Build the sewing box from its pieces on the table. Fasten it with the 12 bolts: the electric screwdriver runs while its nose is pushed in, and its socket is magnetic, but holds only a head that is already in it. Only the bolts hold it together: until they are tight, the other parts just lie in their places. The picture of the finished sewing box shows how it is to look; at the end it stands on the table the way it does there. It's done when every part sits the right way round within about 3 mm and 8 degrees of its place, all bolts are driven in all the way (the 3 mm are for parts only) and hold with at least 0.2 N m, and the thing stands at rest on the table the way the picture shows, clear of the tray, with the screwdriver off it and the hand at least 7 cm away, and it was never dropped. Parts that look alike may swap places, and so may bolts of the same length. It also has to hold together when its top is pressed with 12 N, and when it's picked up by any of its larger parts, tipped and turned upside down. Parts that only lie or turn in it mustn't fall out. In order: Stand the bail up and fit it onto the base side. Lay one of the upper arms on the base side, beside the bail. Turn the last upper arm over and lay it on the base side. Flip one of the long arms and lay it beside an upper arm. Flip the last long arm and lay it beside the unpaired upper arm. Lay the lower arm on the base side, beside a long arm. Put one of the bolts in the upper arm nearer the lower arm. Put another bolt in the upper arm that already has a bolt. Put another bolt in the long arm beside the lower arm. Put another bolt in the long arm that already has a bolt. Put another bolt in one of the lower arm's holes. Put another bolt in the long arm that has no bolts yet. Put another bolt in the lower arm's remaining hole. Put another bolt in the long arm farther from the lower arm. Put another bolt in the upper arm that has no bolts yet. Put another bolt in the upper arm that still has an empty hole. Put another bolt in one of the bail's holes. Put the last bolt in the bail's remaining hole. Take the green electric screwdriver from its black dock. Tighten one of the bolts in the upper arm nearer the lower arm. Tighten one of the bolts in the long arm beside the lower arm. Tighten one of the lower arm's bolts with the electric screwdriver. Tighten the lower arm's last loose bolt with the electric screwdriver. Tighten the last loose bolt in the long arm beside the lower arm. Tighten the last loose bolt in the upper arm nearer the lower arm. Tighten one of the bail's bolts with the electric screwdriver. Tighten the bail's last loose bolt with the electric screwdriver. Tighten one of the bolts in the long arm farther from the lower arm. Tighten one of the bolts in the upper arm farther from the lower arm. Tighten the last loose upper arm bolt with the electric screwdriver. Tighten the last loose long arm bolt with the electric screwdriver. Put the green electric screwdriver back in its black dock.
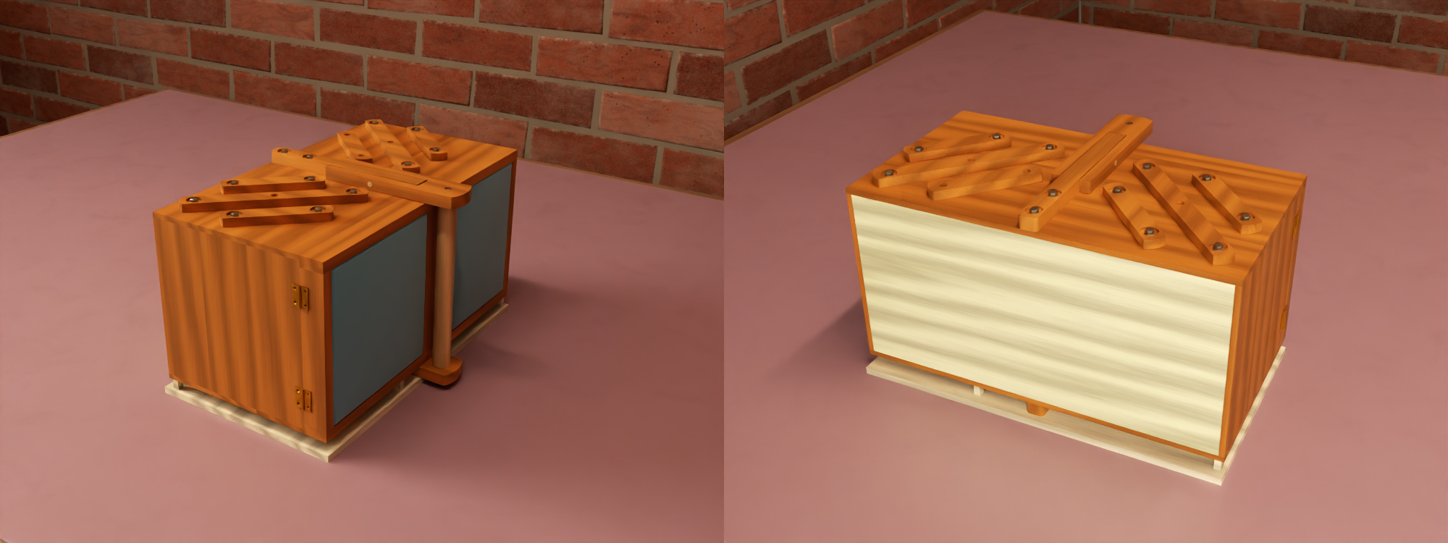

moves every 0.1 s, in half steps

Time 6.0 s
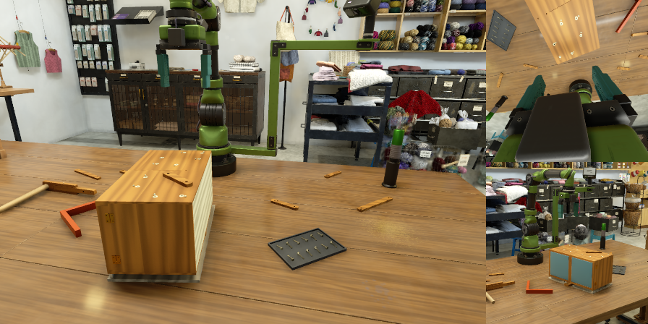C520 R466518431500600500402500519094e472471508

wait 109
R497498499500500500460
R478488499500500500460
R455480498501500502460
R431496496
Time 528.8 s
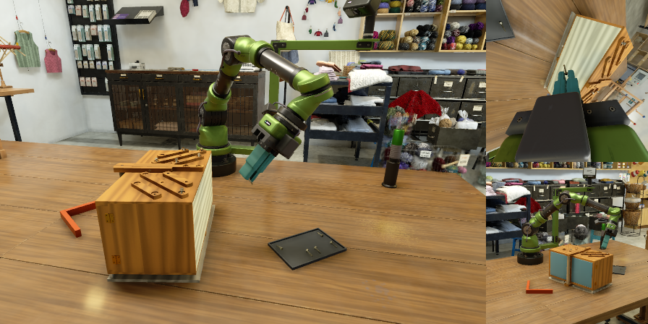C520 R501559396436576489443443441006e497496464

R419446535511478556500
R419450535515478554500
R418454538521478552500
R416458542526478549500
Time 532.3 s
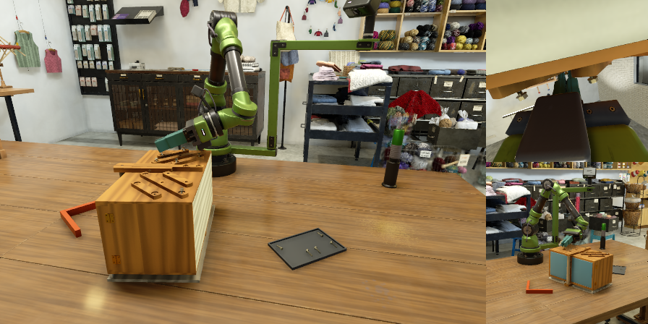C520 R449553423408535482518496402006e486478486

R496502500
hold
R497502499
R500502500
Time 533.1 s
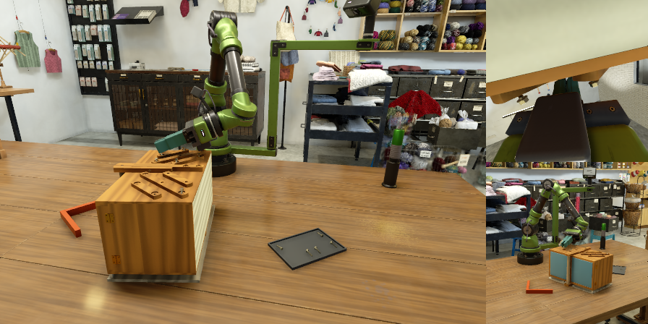C520 R449553423408535482518496402006e486478486

hold
hold
hold
hold
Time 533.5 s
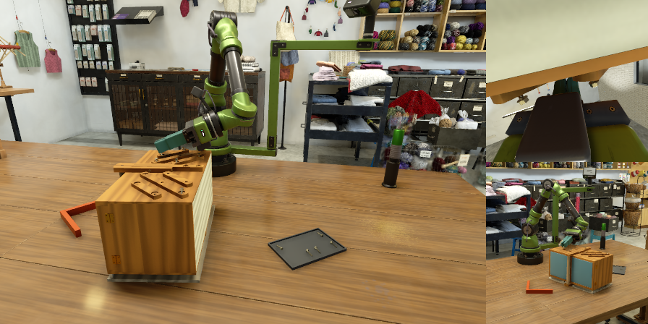C520 R449553423408535482518496402006e486478486

hold
hold
hold
hold
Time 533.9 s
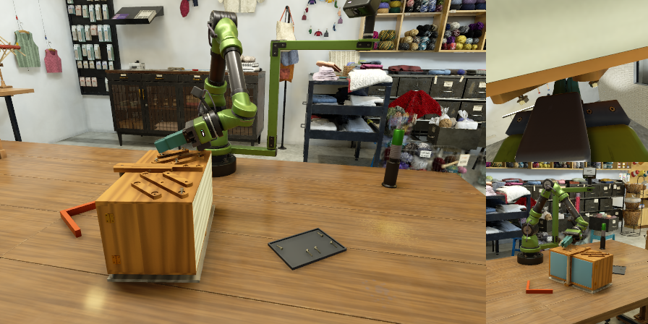C520 R449553423408535482518496402006e486478486

hold
hold
hold
hold
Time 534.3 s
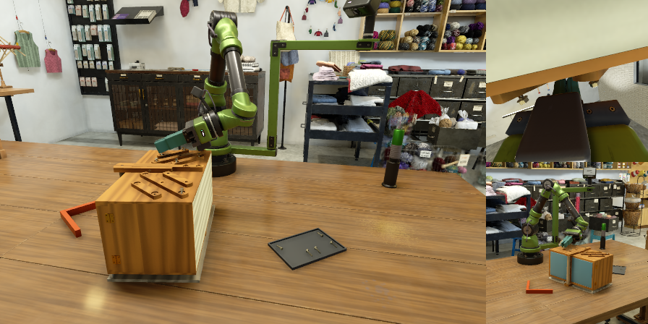C520 R449553423408535482518496402006e486478486

hold
hold
hold
hold
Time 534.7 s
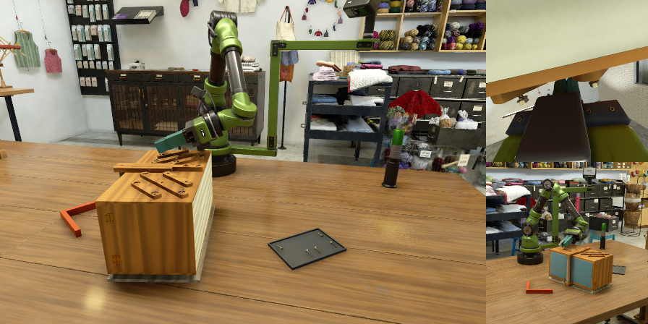C520 R449553423408535482518496402006e486478486

hold
hold
R500500500500500500515
R500500500500500500504
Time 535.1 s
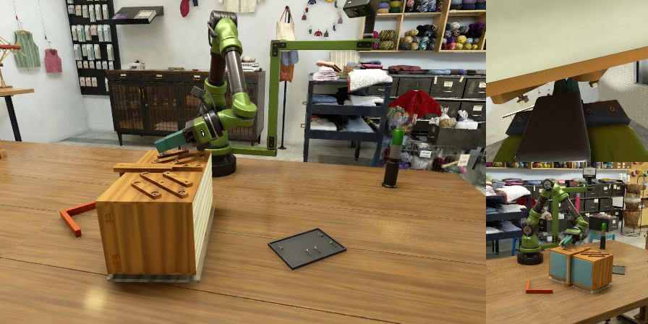C520 R449553423408535482518496402006e486478486

R500498500
R500490500
R505476497501502497515
R518464492500508493500
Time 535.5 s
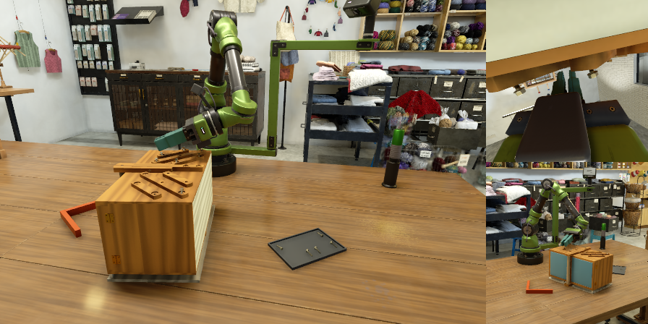C520 R449551423408536483517497402010e485477488

R538462485501516486500
R560472477502528476500
R577488469502536467500
R587502466500540463500
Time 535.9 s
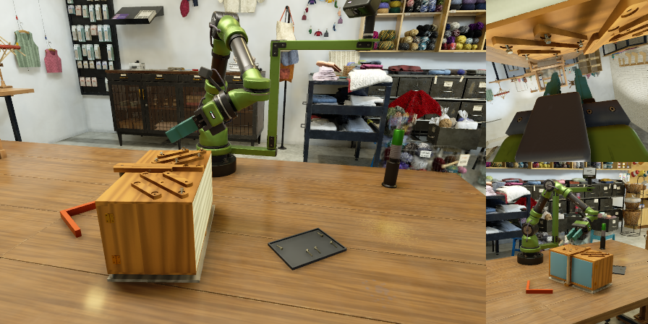C520 R461545418414551500498496400031e488479484

R592510463497540463500
R596518463495540464500
R598524462491540464500
R600530461489540465500
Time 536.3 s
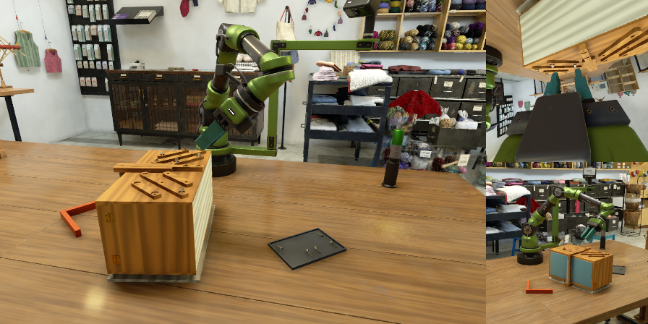C520 R482548410435573521467497405031e494489470

R600536461485540467500
R600542461484538468500
R597544460480538470500
R594550462479538473500
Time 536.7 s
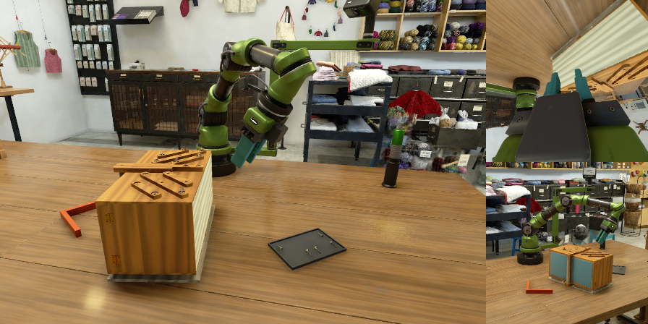C520 R501555403458587526445498417031e497501459

R592554463478538474500
R590560464477538476500
R586566464475536477500e500526484
R579574466475534480500
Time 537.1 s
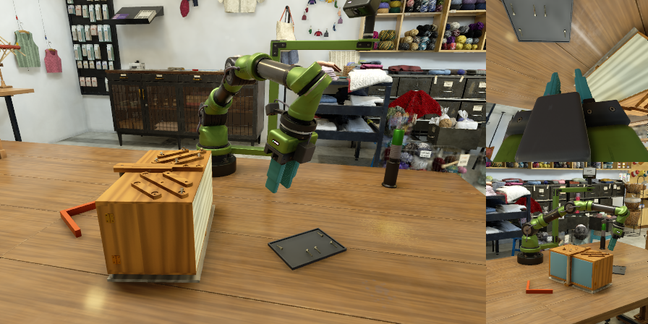C520 R522568394484597519422499437031e499510454

R570580469476534482500
R558590476477530484500
R543590482480524489500
R523580489489514493500
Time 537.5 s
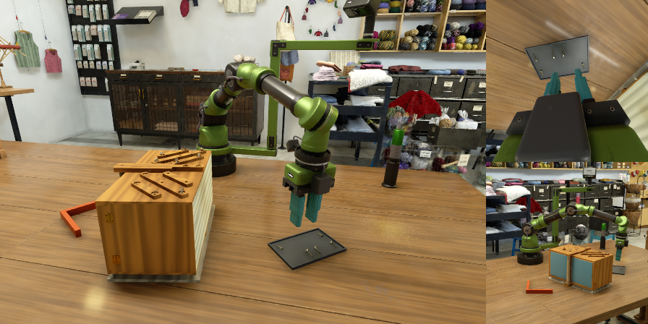C520 R534584390497600506411500454031e500513453

R510560497
R502532499
R500508500498500501500
hold
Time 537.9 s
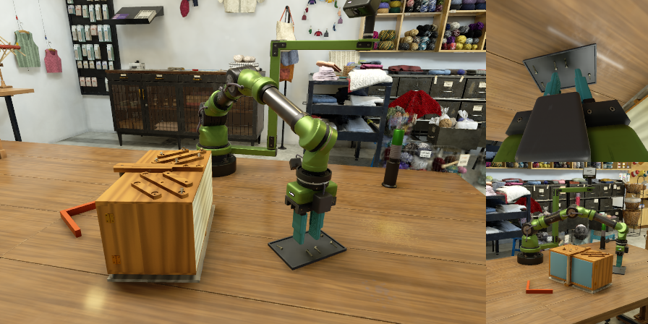C520 R536594389499600503410500457031e501515452

hold
hold
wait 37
R508494502
R517488509
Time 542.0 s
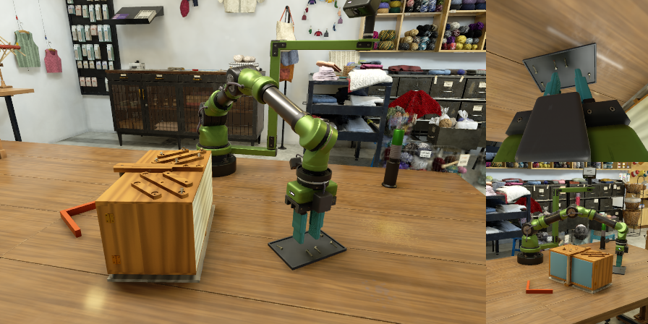C520 R537594389499600503410500457031e501515452

R524494514
R524506514
R517512509
hold
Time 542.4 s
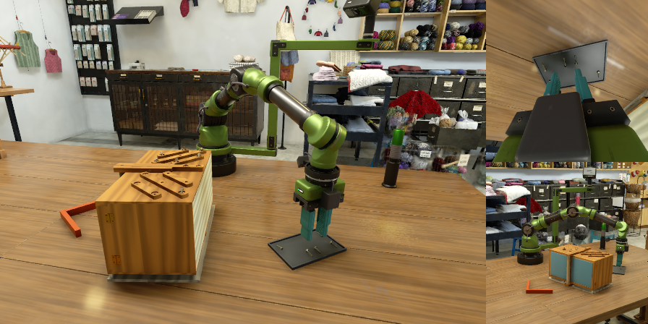C520 R541594391498600503410500457031e503515453

hold
hold
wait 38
R503498501500498500500
R517488509500490500500
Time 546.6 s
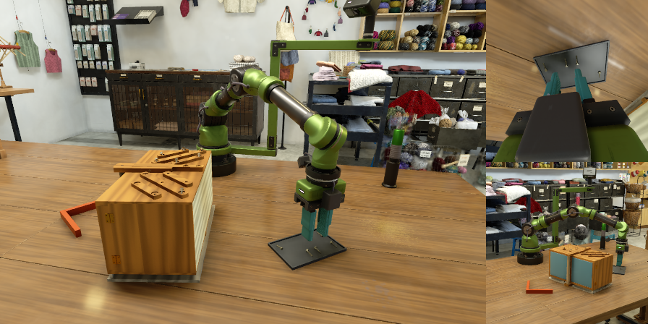C520 R542594392498600503410500456031e503515453

R535480517500480500500
R542494520500474500500
R538516517500474500500
R523518512500484500500
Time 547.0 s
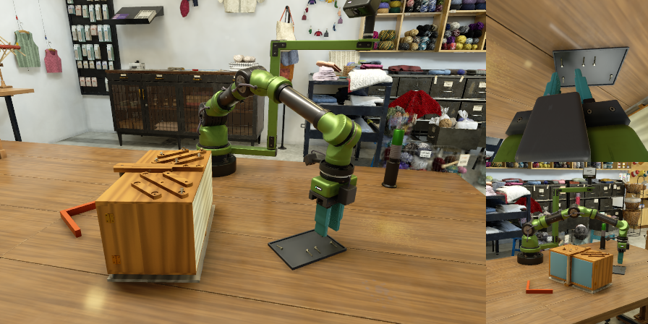C520 R550594396498600503419500441031e507516455

R509506504500494500500
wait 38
R500500500500500500480
R500502500
R500504500
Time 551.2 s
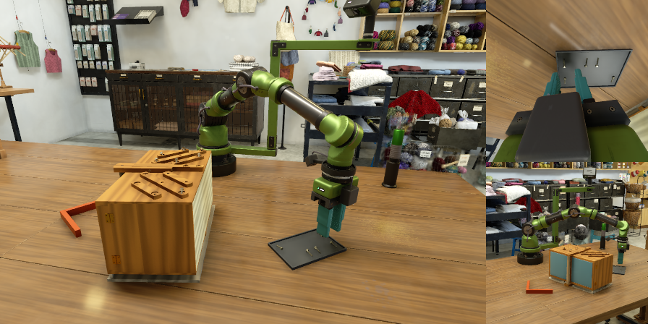C520 R551594396498600503420500440031e507516455

R501508502
R501510502
R501514502
R504518502
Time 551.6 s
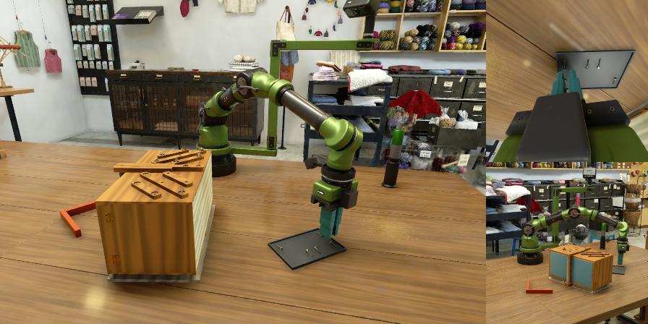C520 R551596396498600503420500440011e508517454

R504518502
R503514501
R500510500
R500508500
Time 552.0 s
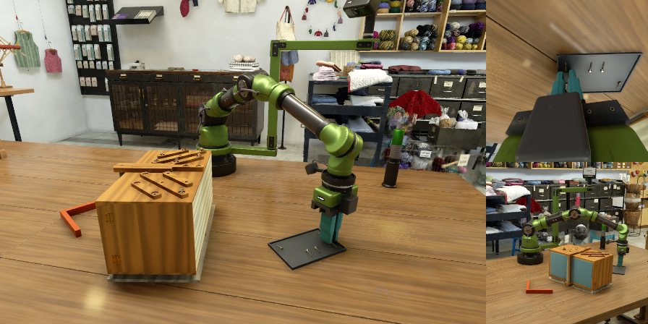C520 R551599396498600503420500440011e508518454

R497506499
R494502497
R494502497
R497504499
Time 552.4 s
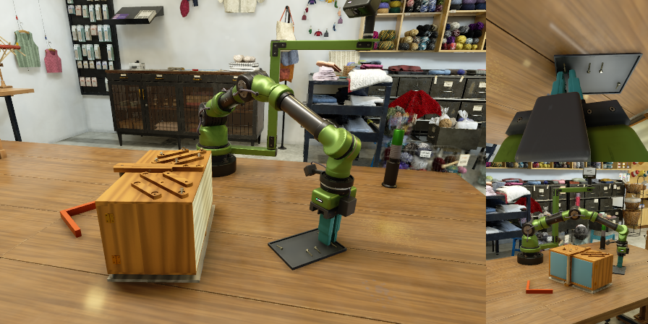C520 R550600396498600503420500440011e508518454

R500506500
R500506500
R500504500
hold
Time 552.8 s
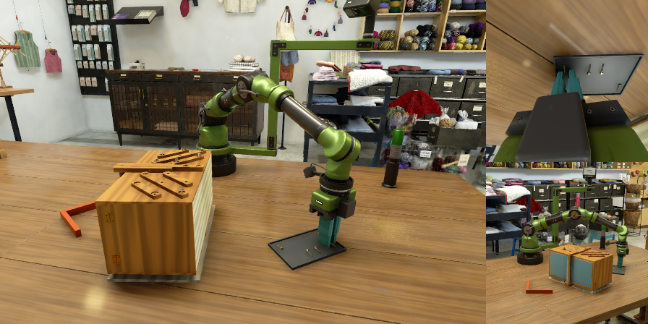C520 R550601396498600503420500440011e508519453

R500502500500500500489
hold
hold
hold
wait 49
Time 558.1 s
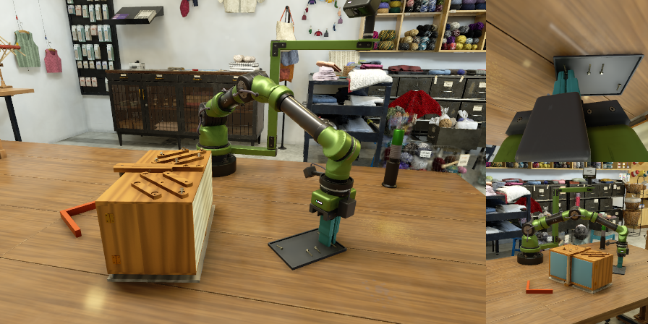C520 R550601396498600503420500440006e508519453

R498488501
R496458500
R485426497499498503500
R469408495501492509500
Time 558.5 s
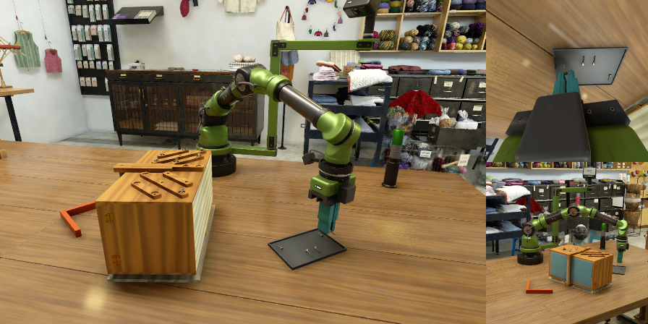C520 R548590396496600502421499439006e507514455

R452404493501486518500
R437408490501482522500
R425416490503480526500
R415424489504478530500
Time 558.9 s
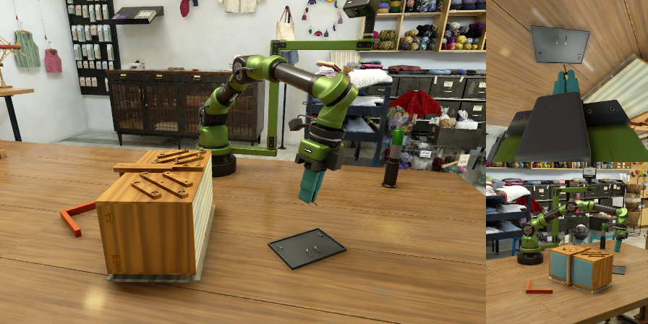C520 R534571394480598502431487429006e505508458

R409432490505478532500
R404438491506478531500
R400442491507476533500
R394446492510476533500
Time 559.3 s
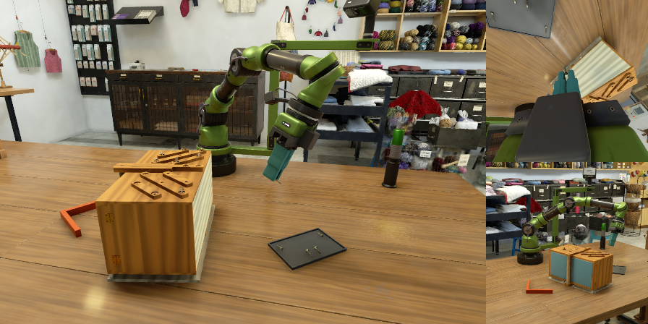C520 R516559392460592501446478419006e503504460

R392450493511478535500
R389458492514478536500
R388462493514478536500
R387466496516478535500
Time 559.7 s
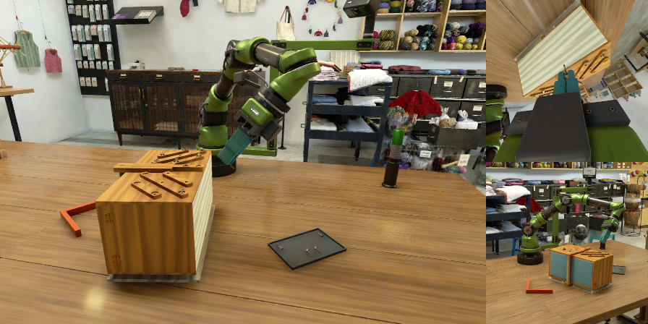C520 R489549390436577500470475408006e499499462

R386470499517478537500
R385474502520480539500
R388482502521482541500
R391492503523482540500
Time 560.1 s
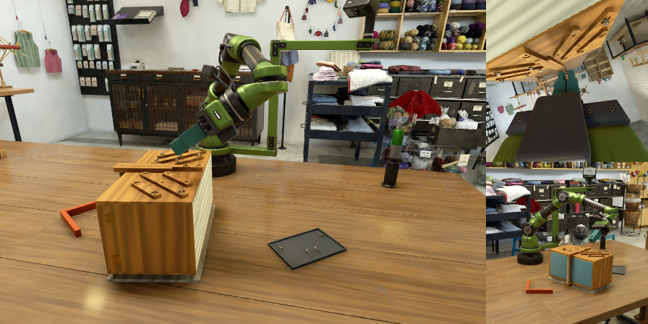C520 R468545391419558500488482402006e496495465

R403502503524484537500e485496497
R423512503521488532500
R447522501515492526500
R469528502508496514500
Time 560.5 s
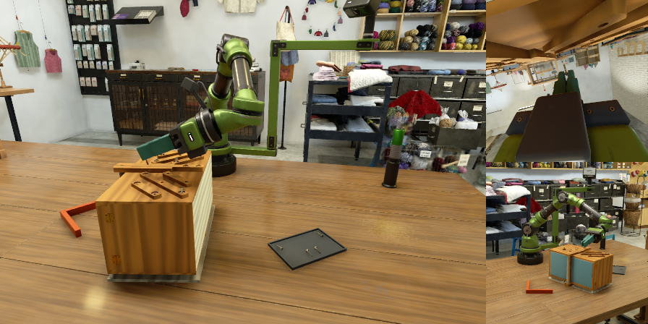C520 R450548391407536499500496400006e494496463

R485526502
R496514500500500500500
hold
hold
hold
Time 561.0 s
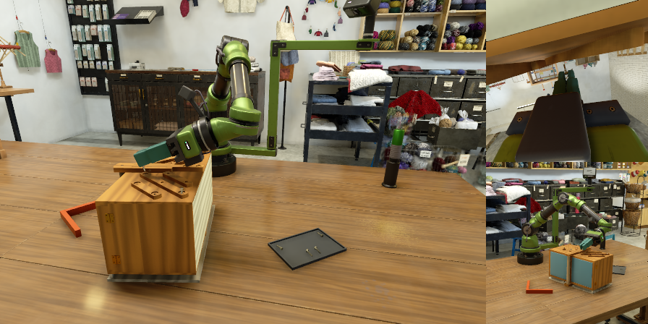C520 R448550391407536499500497400006e494497462

hold
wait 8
R500504500
R503510501
R503512501
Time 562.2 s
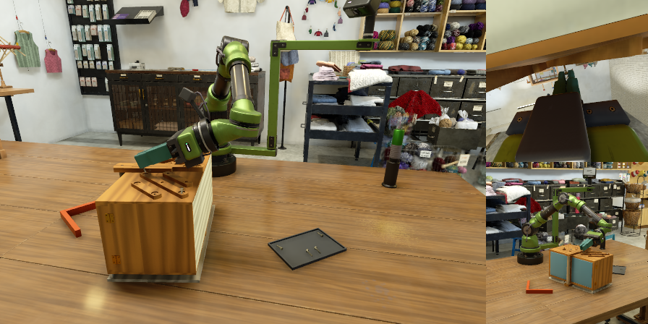C520 R449552391407536499500497400006e494497462

R502508499
R499506498
R497504499
hold
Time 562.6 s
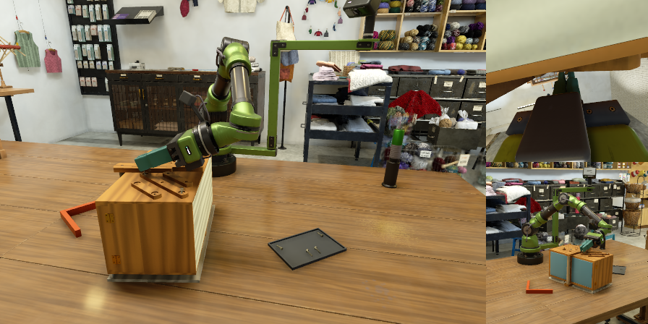C520 R449553391407536499500497400006e494498461

R498502501
hold
hold
hold
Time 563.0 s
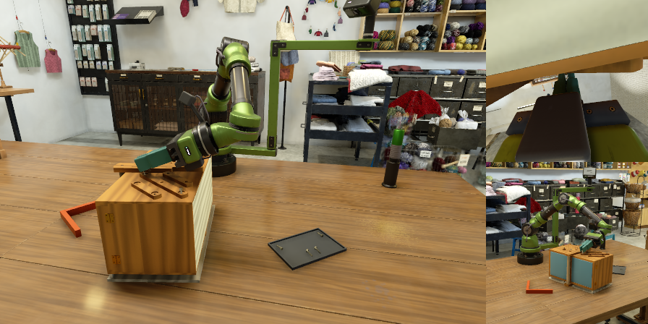C520 R448553391407536499500497400006e494498461

R502500499
hold
hold
hold
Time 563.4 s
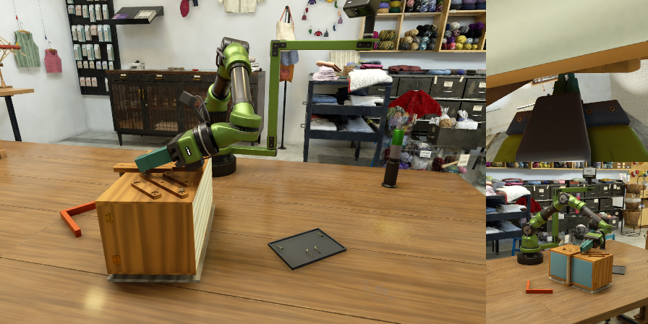C520 R449553391407536499500497400006e494498461

hold
hold
hold
hold
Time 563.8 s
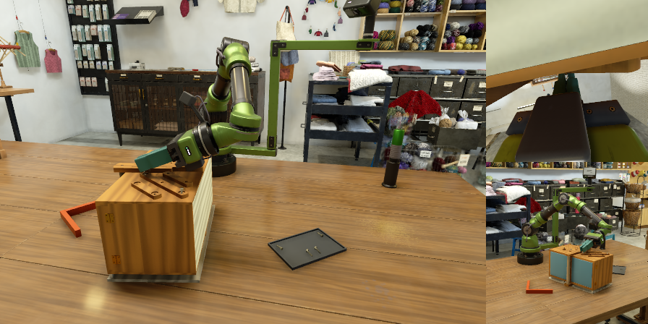C520 R449553391407536499500497400006e494498461

hold
hold
hold
hold
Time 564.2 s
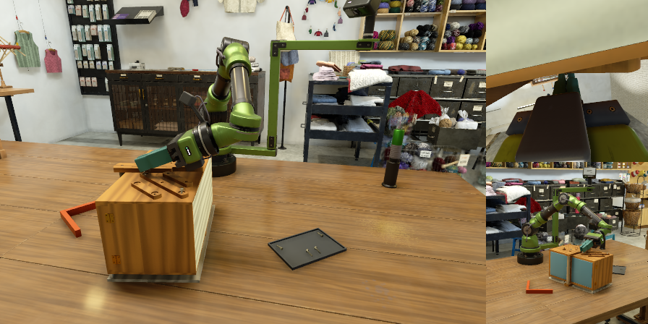C520 R449553391407536499500497400006e494498461

hold
hold
hold
hold
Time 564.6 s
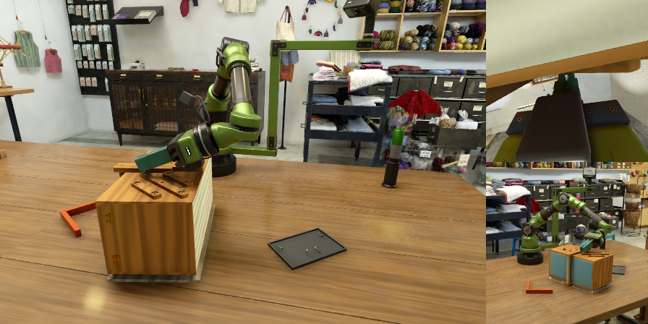C520 R449553391407536499500497400006e494498461

hold
hold
hold
hold
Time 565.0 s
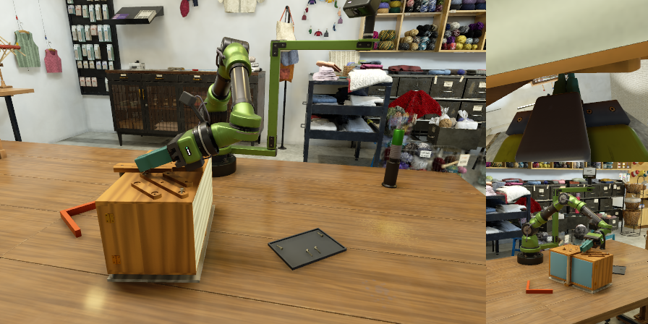C520 R449553391407536499500497400006e494498461

hold
hold
hold
hold
